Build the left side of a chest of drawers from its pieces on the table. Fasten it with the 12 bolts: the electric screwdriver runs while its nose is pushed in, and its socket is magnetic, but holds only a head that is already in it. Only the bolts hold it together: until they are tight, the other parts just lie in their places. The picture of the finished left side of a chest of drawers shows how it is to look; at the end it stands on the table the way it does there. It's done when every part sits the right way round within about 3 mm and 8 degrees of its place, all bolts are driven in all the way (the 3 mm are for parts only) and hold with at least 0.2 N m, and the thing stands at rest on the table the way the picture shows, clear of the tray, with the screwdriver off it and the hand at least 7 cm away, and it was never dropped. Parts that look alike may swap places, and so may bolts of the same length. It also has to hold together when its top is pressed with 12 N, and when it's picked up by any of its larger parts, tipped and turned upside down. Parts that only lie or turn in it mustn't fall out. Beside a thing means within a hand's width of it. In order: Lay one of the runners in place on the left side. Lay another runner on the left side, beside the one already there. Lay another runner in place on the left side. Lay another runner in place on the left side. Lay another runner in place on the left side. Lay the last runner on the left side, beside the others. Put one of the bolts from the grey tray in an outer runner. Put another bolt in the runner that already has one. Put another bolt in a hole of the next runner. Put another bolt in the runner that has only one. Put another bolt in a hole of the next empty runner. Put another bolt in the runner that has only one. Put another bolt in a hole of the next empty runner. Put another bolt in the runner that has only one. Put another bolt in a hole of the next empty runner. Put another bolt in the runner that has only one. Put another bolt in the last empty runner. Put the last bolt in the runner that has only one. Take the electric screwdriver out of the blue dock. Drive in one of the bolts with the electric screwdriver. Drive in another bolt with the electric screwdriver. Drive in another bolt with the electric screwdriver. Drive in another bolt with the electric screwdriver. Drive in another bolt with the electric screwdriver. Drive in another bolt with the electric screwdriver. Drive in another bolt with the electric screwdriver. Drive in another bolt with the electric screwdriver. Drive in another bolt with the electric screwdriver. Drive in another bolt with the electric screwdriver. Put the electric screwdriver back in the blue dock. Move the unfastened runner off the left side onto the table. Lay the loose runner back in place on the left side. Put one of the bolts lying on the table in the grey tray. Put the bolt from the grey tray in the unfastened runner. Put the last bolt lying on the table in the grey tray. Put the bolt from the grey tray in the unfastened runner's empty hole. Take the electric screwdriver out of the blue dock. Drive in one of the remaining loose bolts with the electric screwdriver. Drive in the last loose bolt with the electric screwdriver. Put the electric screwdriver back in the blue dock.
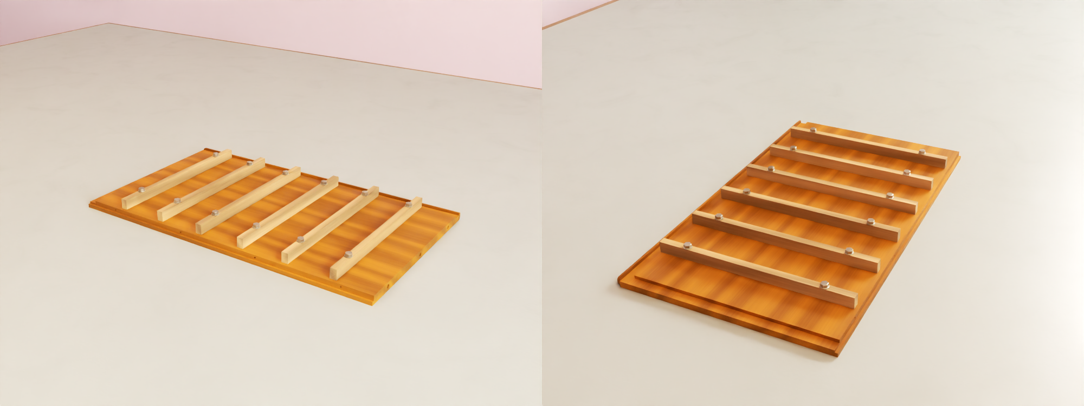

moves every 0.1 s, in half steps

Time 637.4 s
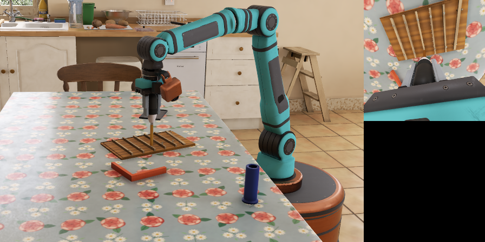C517 R478625664500600500582500557036

hold
hold
R502506501
hold
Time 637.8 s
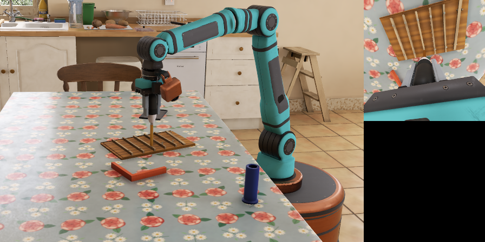C517 R478625664501600499582500557036

hold
R502506501
hold
hold
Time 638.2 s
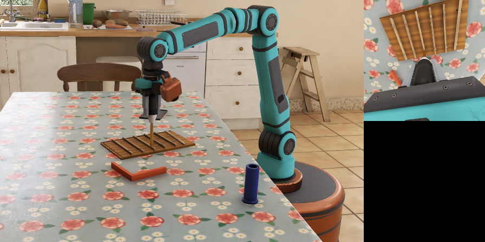C517 R478625664500600499582500557036

R502506501
hold
hold
R502506501
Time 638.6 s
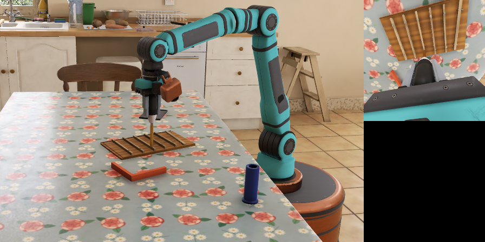C517 R478625664500600499582500557036

hold
R501508503
R500508500
hold
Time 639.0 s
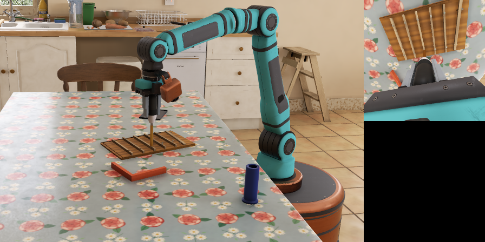C517 R478625664500600499582500557036

hold
R502506501
hold
hold
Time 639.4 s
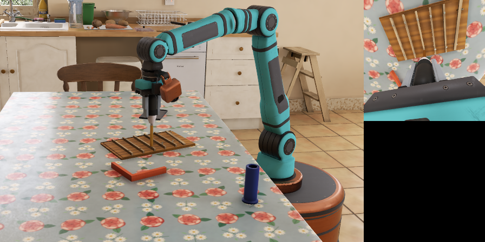C517 R478626664501600500582500557036

R502506501
hold
hold
hold
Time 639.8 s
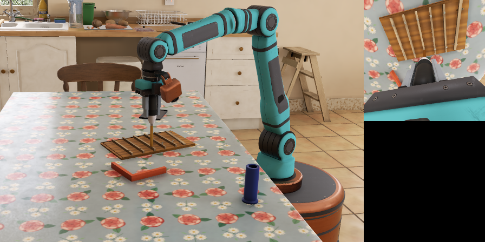C517 R478626664501600500582500557036

hold
hold
hold
hold
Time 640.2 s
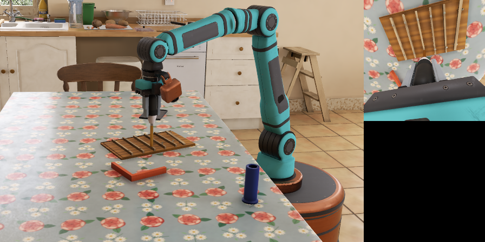C517 R478626664500600500582500557036

hold
hold
hold
hold
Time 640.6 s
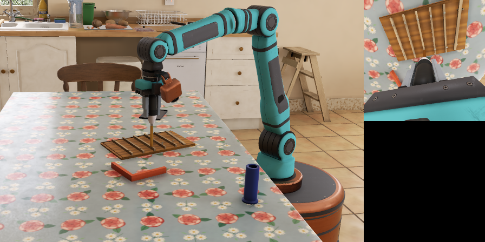C517 R478626664500600500582500557036

hold
hold
hold
hold
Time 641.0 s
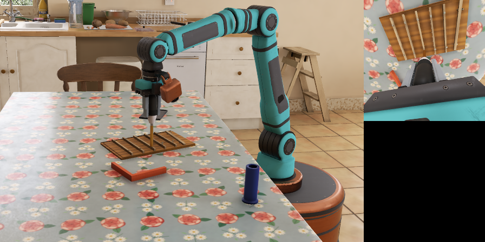C517 R478626664500600500582500557036

hold
hold
hold
hold
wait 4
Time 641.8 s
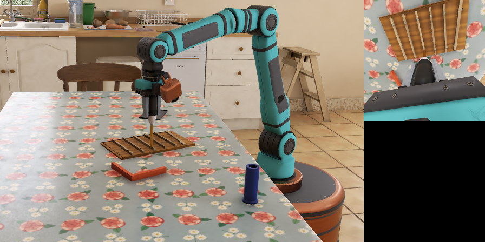C517 R478626664500600500582500557036

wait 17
R501502503
R500498504
R497494508498500499500
R494496513497500498500
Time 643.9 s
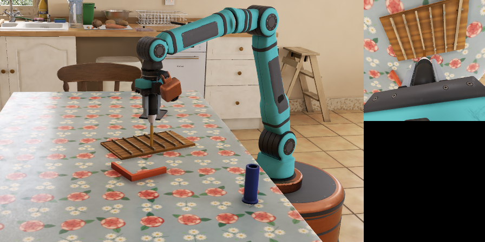C517 R478625664501600499582500557036

R491498518492500495500
R488500523488502492500
R485500526485502490500
R484502528483502489500
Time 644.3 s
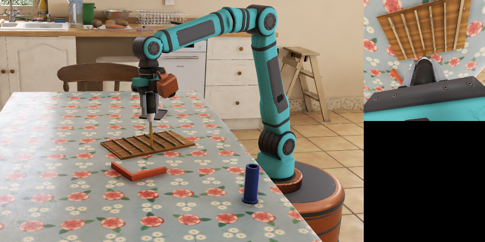C517 R476625667507599489583500556036

R483502530482500488500
R482504529483500486500
R482504529483500486500
R483506527481500485500
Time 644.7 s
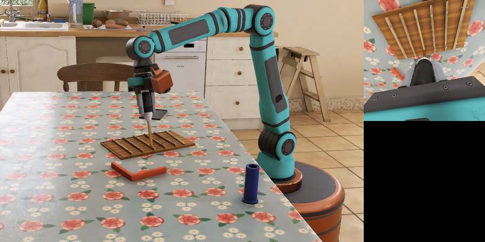C517 R473626671515596477583500556036

R485506524480500487500
R488506523482500488500
R491504518483500489500
R493502515485500490500
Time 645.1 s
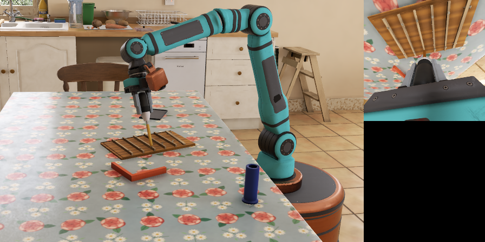C517 R471627674522592467583500556036

R496500509488500492500
R498496506
R500490504495500497500
R501486506
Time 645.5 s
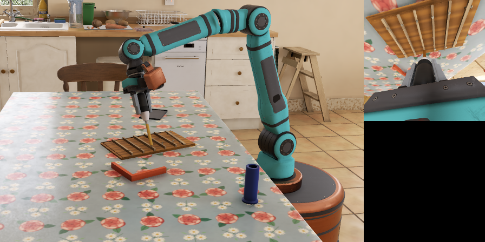C517 R471627675525589463583501556036

R508476498505500503500
R523466486518500512500
R542462475531500522500
R561464472538500527500
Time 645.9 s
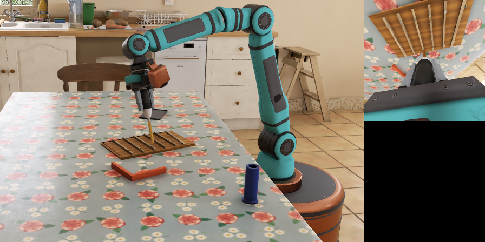C517 R474623673519594472583500556036

R571470474538500527500
R574476481534500524500
R570484483533500523500
R560488484529500521500
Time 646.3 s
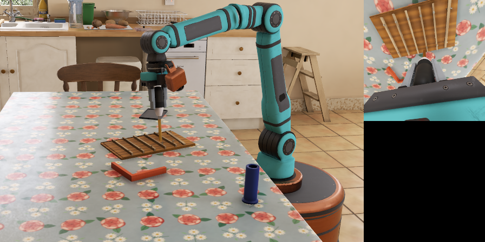C517 R485620670506599491583500556036

R545492486524500515500
R526494488515500510500
hold
hold
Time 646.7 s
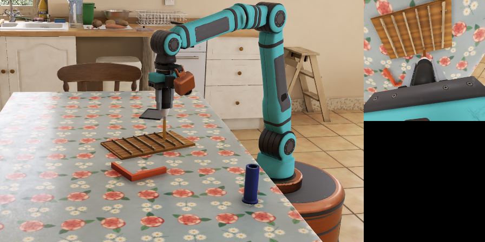C517 R489620668500600500583499556036

hold
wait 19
R498498506
R496500509
R493504515
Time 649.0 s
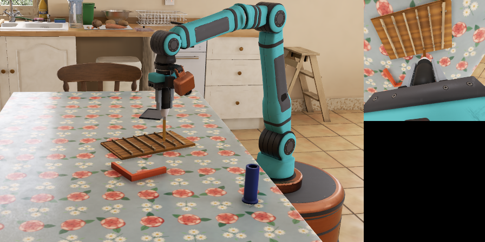C517 R489620668501600500583499556036

R492504516
R493504515
R496502509
R498500506
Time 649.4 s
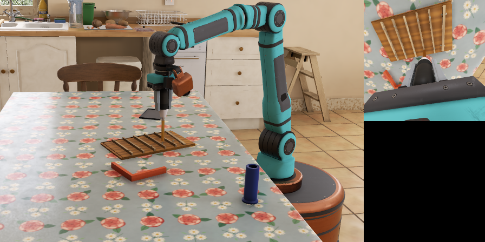C517 R488621670501600500583499556036

hold
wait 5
R501496498
R499496497
hold
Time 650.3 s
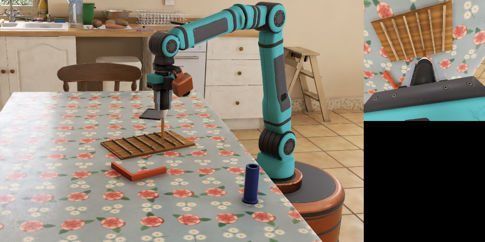C517 R487622670501600500583499556036

hold
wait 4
R502498501
R502508501
R503514499
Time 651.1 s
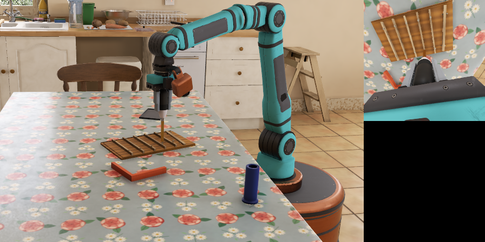C517 R487622670500600500583500556036

R503514499
hold
hold
hold
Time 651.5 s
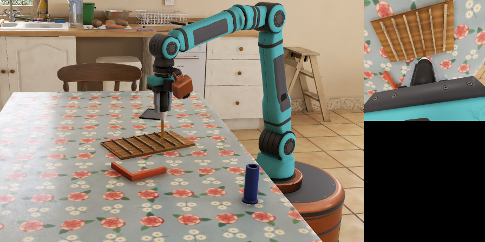C517 R487623670500600500583500556036

hold
hold
hold
hold
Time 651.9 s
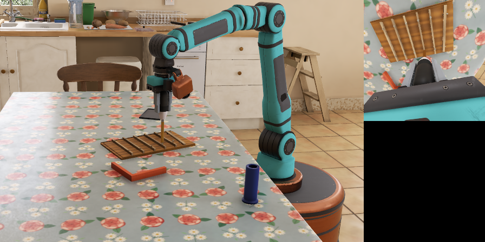C517 R487623670500600501583499556036

R502504501
R503502502
hold
R503504502
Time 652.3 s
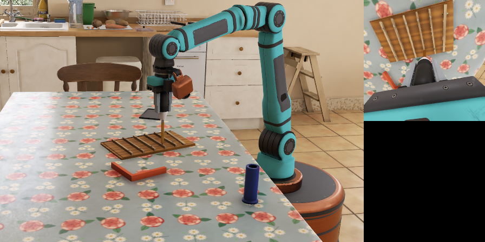C517 R488623670500600501583500556036

hold
hold
hold
R502502501
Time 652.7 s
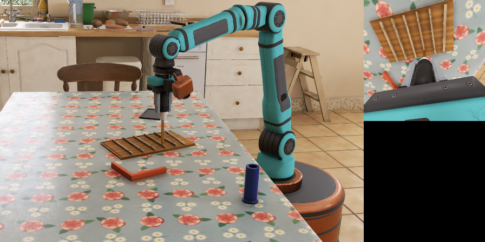C517 R488624670500600500583500556036

hold
hold
hold
hold
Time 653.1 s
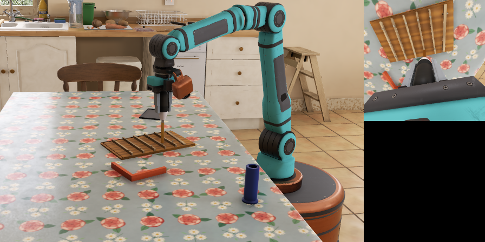C517 R488624670500600500583500556036

R502504501
R502506501
hold
R502506501
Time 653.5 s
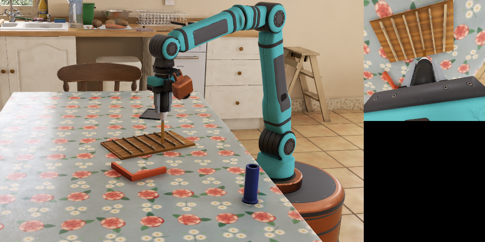C517 R488624670500600500583500556036

hold
hold
hold
hold
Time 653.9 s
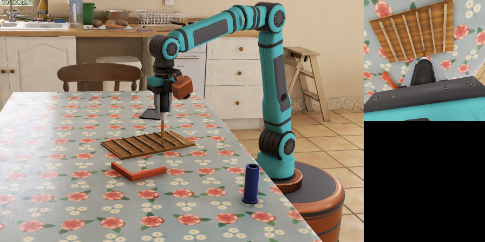C517 R487624670500600500583500556036

R502506501
hold
hold
hold
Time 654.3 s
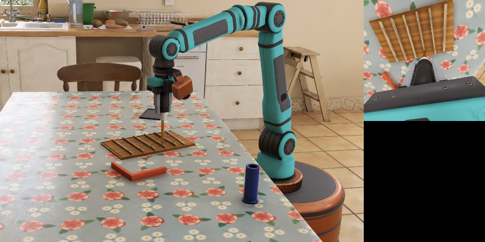C517 R487624670500600500583500556036

hold
hold
R502506501
hold
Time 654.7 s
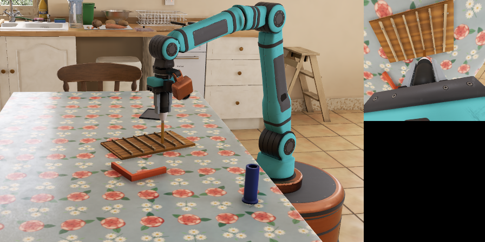C517 R487624670500600500583500556036

hold
hold
hold
hold
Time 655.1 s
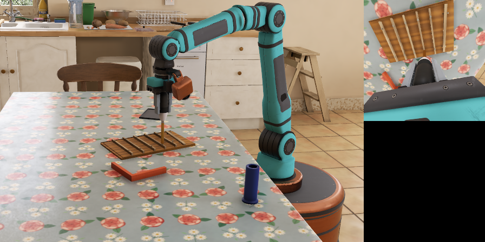C517 R487624670500600500583500556036

R502506501
hold
hold
hold
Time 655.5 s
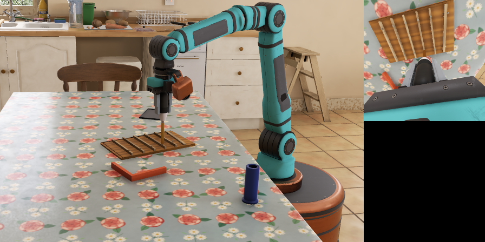C517 R487625670500600500583500556036

hold
hold
hold
R502506501
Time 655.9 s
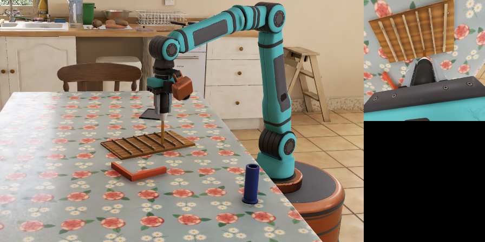C517 R487625670500600500583500556036

hold
hold
hold
hold
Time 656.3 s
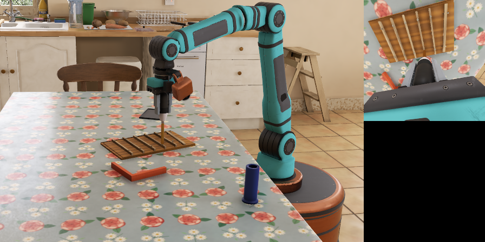C517 R487625670500600500583500556036

hold
hold
R502506501
hold
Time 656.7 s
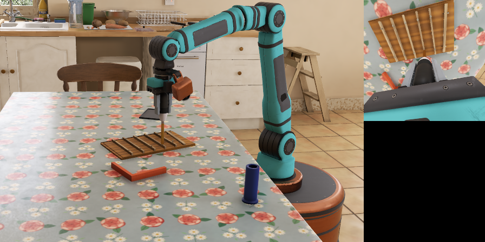C517 R487625670500600500583500556036

hold
hold
R503504499
hold
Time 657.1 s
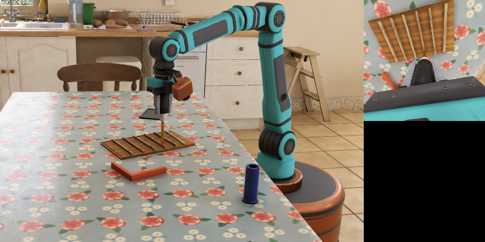C517 R488625670500600500583500556036

hold
R502506501
hold
hold
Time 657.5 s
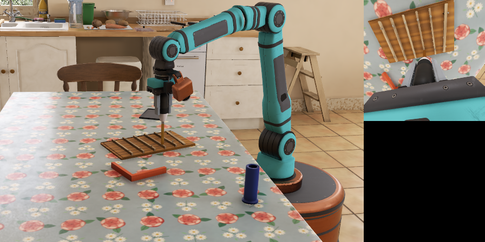C517 R488625670500600500583500556036

hold
R502506501
hold
hold
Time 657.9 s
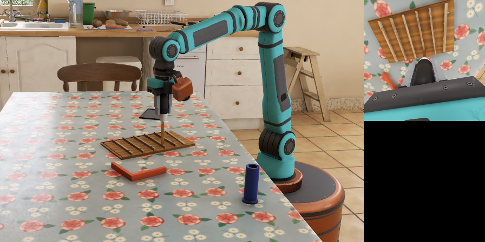C517 R488625670500600500583500556036

hold
hold
hold
R502506501
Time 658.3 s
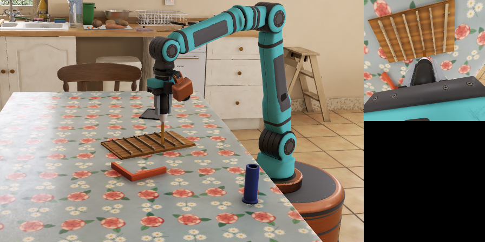C517 R488626670500600500583500556036

hold
hold
hold
hold
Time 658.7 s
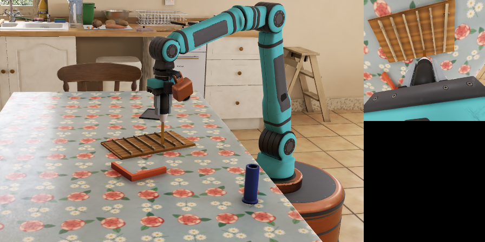C517 R488626670500600500583500556036

hold
hold
hold
hold
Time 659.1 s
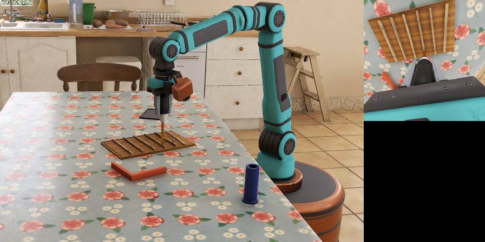C517 R488626670500600500583500556036

R501504503
R501500506
R500496507498500499500
R497494512495500497500
